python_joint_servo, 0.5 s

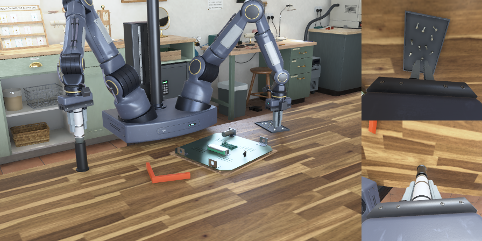R joints -15 -12 -59 123 -32 53 -39, 213 -445 163, 0 0 -100, 22 -98 0, 35. L joints 11 31 -43 117 17 25 -69, 295 446 27, 0 0 -100, 12 99 0, 9. Torso joints 481. Base. Camera 1546 -836 614, -81 50 -31, 53 85 -2
right.servo_j([-0.267, -0.214, -1.022, 2.155, -0.557, 0.917, -0.681])
right.gripper.move(0.035)
left.servo_j([0.192, 0.541, -0.752, 2.041, 0.300, 0.438, -1.200])
left.gripper.move(0.009)
torso.move(0.481)
base.move(0.000, 0.000, 0.000)

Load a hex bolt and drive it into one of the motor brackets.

right.servo_j([-0.268, -0.216, -1.023, 2.154, -0.554, 0.920, -0.683])
right.gripper.move(0.000)
left.servo_j([0.232, 0.569, -0.715, 2.035, 0.320, 0.410, -1.217])
left.gripper.move(0.019)
